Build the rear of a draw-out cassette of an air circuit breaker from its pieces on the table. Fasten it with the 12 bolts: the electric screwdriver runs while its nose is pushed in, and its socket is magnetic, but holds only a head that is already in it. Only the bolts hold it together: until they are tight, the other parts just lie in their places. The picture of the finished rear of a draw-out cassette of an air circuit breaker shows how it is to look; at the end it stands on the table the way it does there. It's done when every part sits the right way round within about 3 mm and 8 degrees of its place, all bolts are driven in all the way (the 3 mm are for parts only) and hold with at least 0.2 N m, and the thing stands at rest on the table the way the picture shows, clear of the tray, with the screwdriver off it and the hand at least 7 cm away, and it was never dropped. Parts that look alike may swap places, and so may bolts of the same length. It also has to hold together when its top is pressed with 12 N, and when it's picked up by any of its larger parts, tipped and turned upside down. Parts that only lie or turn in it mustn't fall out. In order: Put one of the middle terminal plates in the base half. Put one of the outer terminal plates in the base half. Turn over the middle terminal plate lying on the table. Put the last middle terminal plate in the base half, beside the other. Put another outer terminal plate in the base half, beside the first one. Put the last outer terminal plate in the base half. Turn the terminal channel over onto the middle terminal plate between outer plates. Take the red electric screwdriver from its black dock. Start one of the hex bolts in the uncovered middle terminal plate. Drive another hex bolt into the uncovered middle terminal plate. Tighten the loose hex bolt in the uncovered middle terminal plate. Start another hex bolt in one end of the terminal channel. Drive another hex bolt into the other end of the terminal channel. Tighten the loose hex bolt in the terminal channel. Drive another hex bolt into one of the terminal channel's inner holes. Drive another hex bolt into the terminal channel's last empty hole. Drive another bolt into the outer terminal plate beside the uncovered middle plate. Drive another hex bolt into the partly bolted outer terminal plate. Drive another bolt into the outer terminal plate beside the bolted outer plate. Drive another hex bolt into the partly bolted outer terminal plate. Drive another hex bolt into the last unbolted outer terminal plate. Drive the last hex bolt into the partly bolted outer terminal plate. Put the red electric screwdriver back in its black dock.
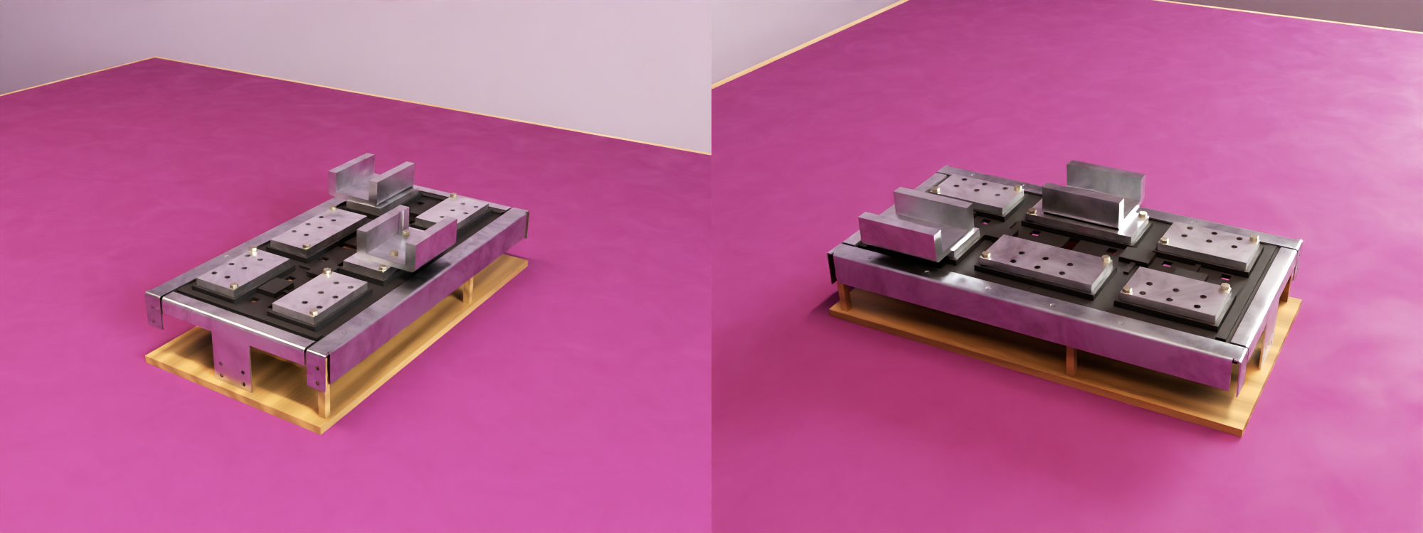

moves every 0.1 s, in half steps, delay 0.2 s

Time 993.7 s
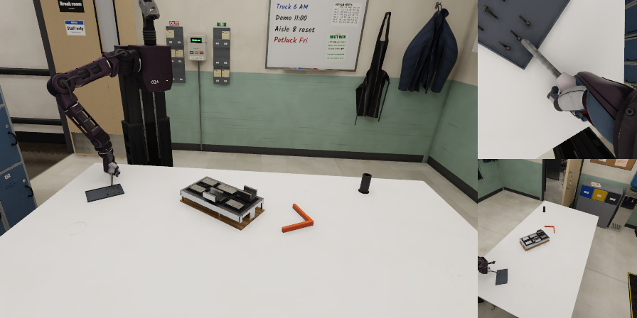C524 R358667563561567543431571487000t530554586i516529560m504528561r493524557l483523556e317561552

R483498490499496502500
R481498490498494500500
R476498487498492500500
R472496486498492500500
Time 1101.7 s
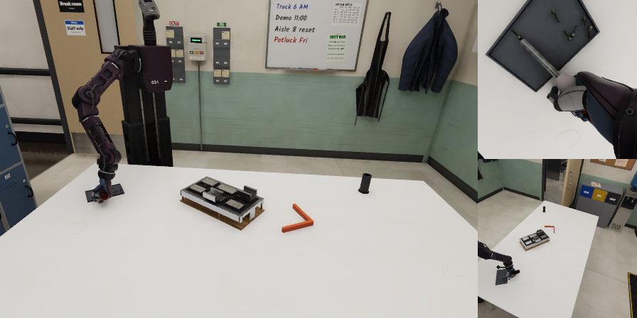C524 R354669498434551445549585519000t530553586i517529560m505527560r493524557l482524556e344573544

R497498507504498489500
R497498507502496489500
hold
R499498506500500498500
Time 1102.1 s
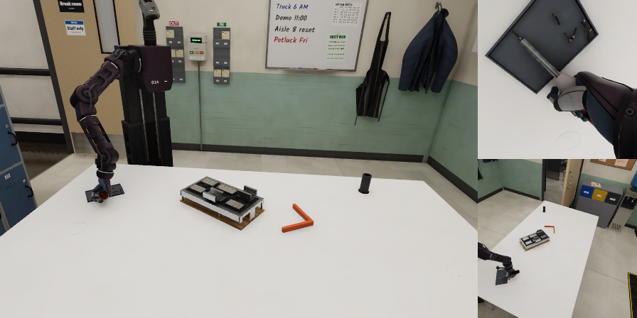C524 R354669499437556446553582522000t530553586i517529560m505527560r493524557l482524556e342572545

R497498507498502500500
R497498507497502503500
R497500507499502504500
R499502504499502506500
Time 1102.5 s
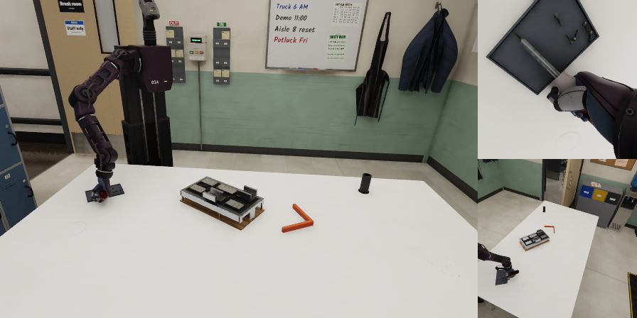C524 R353669500438556445554581521000t530553586i517529560m505527560r493524557l482524556e341572545

R500500502
R502498500499500502500
R502498500497502507500l499511480
R500498500495504512500
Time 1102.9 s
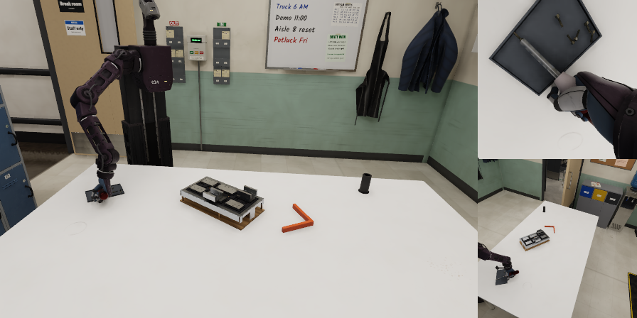C524 R353669500435553446551583521000t530553586i517529560m505527560r493524557l482524556e342573545

R499496502493504512500r498511488
R499496502494504508500
R499498504495502505500
R499498504495502505500
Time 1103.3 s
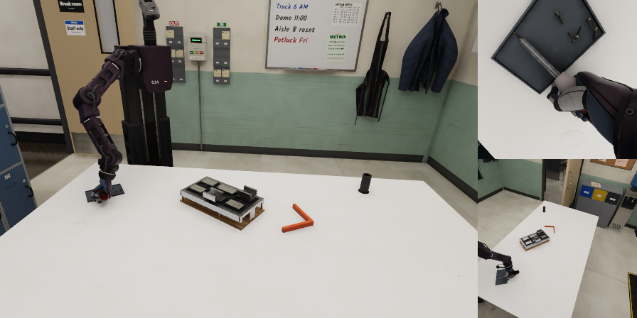C524 R352669500430547446545588517000t530553586i517529560m505527560r493524557l482524556e345574545

Ri500510486
R502500500497502503500
R500498500496502507500l500511480
R500498500493504512500
